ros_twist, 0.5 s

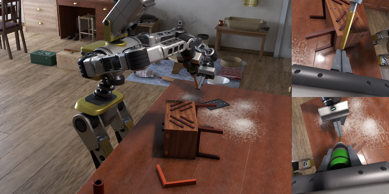R 402 134 318, 0 58 -81, 100 0 0, 37. L 402 233 193, 1 -75 -66, -100 0 0, 2. Base. Camera 987 -1352 885, -45 79 -41, 86 50 2

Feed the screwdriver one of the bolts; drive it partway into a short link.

right_twist: {linear: {x: -0.001, y: 0.015, z: -0.017}, angular: {x: 0.00, y: 0.00, z: 0.00}}
right_gripper: {position: 0.000}
left_twist: {linear: {x: 0.000, y: 0.000, z: 0.000}, angular: {x: 0.00, y: 0.00, z: 0.00}}
left_gripper: {position: 0.000}
cmd_vel: {linear: {x: 0.000, y: 0.000}, angular: {z: 0.000}}
